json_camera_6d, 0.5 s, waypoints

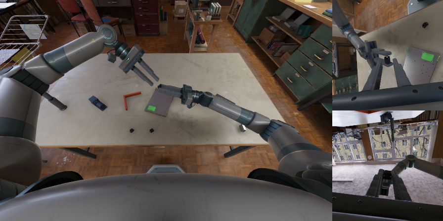R -26 -121 599, -97 -22 -9, -9 68 -73, 28. L -63 -152 572, 67 58 46, -74 45 50, 31. Base. Head -1 56. Camera 653, 0 -55 -84
{"right": {"position": [-0.026, -0.121, 0.599], "rotation": [-0.226, 0.699, 0.678, -0.087, 0.679, -0.729], "gripper": 0.028}, "left": {"position": [-0.063, -0.152, 0.572], "rotation": [-0.082, 0.680, -0.729, -0.737, 0.451, 0.503], "gripper": 0.031}, "base": [0.000, 0.000, 0.000], "head": [-0.009, 0.986]}

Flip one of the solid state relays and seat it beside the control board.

{"right": {"position": [-0.026, -0.121, 0.599], "rotation": [-0.226, 0.699, 0.679, -0.088, 0.679, -0.729], "gripper": 0.027}, "left": {"position": [-0.043, -0.138, 0.586], "rotation": [-0.082, 0.679, -0.729, -0.737, 0.451, 0.503], "gripper": 0.031}, "base": [0.000, 0.000, 0.000], "head": [-0.011, 0.986]}
